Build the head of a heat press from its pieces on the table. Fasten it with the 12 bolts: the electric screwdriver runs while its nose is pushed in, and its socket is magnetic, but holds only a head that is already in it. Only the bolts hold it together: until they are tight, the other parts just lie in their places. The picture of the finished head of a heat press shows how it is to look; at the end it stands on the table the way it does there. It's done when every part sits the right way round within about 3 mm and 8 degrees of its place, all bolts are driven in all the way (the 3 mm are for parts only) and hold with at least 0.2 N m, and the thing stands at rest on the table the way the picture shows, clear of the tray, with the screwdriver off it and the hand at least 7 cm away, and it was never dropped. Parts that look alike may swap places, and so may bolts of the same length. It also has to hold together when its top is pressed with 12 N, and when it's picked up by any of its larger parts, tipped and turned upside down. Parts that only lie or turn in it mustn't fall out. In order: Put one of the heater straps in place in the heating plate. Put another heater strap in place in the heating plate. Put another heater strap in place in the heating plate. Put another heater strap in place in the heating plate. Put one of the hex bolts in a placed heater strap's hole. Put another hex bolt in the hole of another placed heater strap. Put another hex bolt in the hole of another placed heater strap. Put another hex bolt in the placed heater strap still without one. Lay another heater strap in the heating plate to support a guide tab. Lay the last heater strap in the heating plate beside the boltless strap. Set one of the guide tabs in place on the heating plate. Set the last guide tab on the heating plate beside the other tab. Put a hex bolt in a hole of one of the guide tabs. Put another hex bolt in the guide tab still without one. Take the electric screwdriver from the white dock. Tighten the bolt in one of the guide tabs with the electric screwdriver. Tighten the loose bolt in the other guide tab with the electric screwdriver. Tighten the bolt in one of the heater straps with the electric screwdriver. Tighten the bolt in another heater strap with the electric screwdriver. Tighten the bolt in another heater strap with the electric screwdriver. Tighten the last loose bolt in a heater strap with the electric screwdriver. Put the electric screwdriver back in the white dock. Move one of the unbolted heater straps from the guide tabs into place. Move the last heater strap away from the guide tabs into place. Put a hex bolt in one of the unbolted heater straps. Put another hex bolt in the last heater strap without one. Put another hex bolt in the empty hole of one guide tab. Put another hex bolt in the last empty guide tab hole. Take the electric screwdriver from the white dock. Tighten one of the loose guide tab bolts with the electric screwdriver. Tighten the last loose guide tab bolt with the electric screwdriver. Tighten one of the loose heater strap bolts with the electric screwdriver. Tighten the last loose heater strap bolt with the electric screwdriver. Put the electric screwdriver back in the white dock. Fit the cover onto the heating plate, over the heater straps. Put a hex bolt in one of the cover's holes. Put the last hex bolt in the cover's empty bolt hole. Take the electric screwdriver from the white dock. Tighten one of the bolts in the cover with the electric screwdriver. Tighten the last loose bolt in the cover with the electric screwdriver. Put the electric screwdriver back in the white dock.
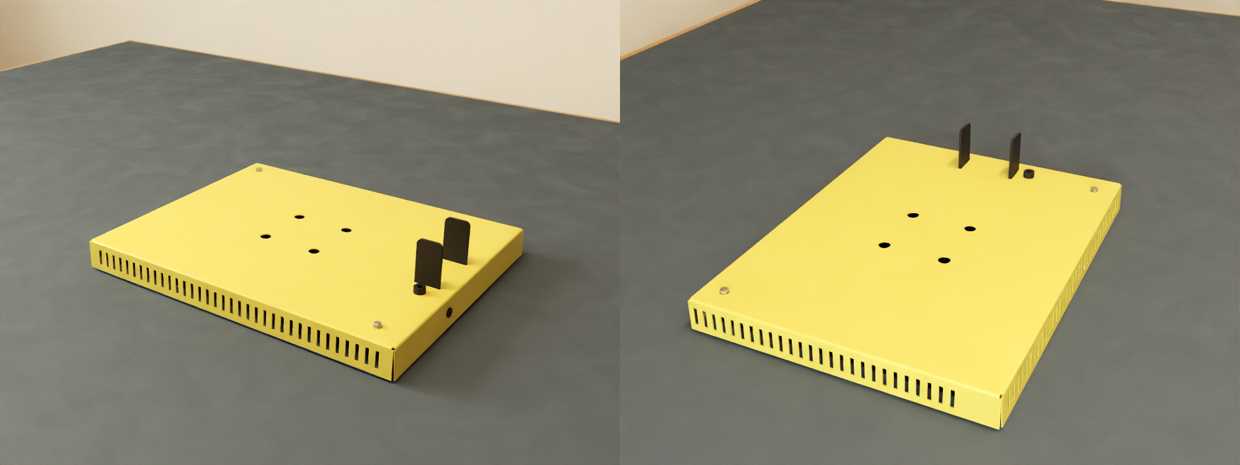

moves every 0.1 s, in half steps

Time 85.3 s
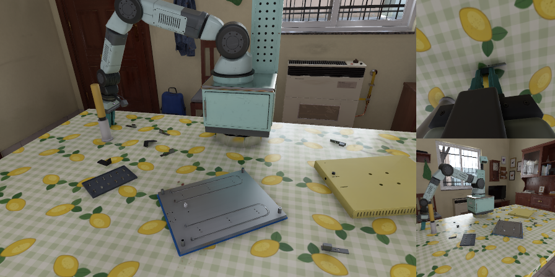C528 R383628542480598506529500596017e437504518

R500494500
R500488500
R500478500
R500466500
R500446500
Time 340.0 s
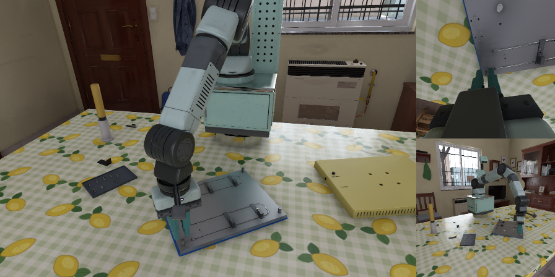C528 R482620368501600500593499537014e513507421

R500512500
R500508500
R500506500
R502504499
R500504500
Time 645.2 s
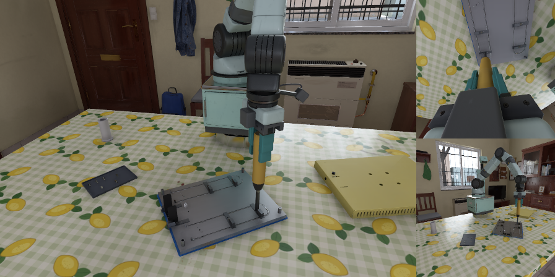C528 R530584391501600501463500593031e542467447

hold
R500510500
hold
hold
hold
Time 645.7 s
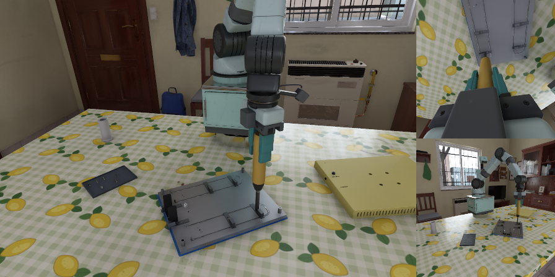C528 R530584391501600501463500593031e542467447

hold
hold
hold
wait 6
R500508500
R500504500
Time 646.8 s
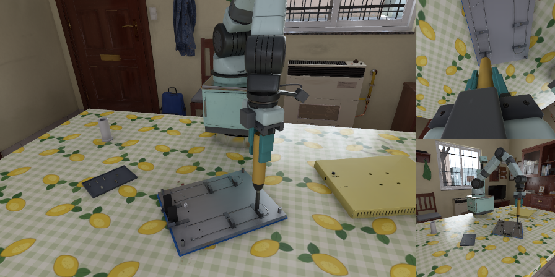C528 R530584391501600501463500593031e542467447

R500496500
R500486500
R498478505
R495468513
R490464526
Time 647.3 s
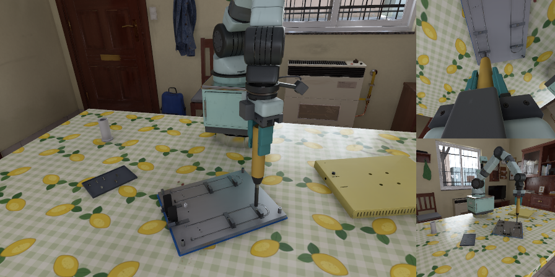C528 R529580393500600500463500593031e541465450

R484466542
R476468559
R472472569
R470474575
R467472578
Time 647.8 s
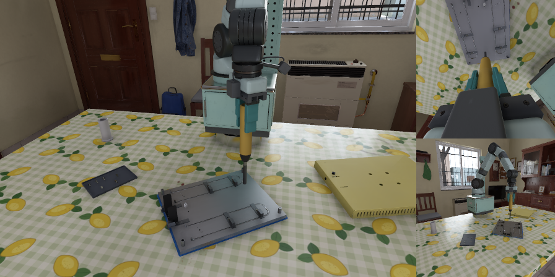C528 R523573408500600500463501593031e537455463

R469474577
R471480572
R475488557
R483498540
R491506524
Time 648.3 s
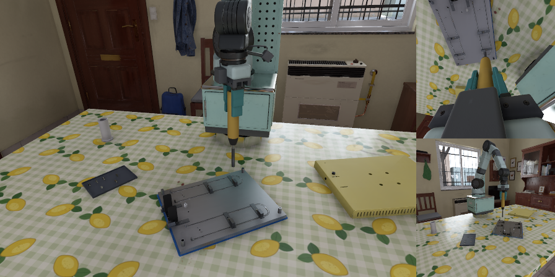C528 R516569424500600500463500593031e531448475

R496512511
R499512503
R500510500
R500504500
hold
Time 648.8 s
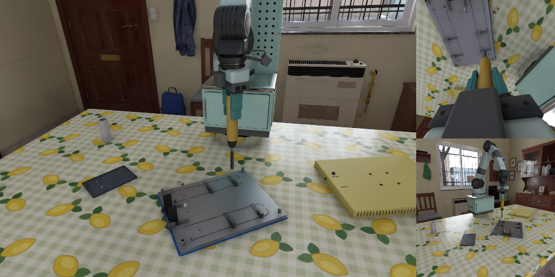C528 R516572425500600500463500593031e531449474

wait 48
R500502500
R502514499
R502526499
R502532499
R503532501
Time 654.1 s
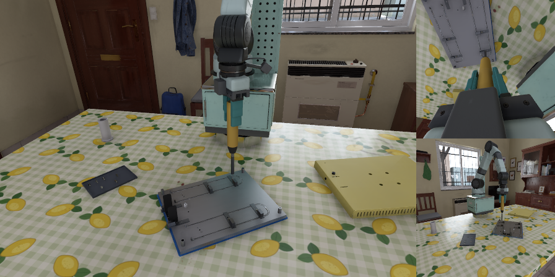C528 R517577425500600500463500593031e532451469

R503526501
R500518500
R500510500
R500508500
R500506500
